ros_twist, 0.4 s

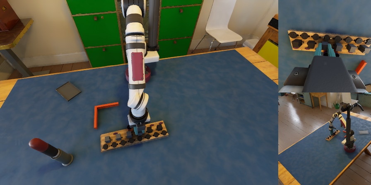R 412 -65 43, 0 0 -100, 5 -100 0, 19. Camera 654 -95 614, -63 9 -77, 18 98 -3

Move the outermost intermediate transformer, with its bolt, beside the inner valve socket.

twist: {linear: {x: -0.001, y: -0.002, z: -0.004}, angular: {x: 0.00, y: 0.00, z: 0.00}}
gripper: {position: 0.000}
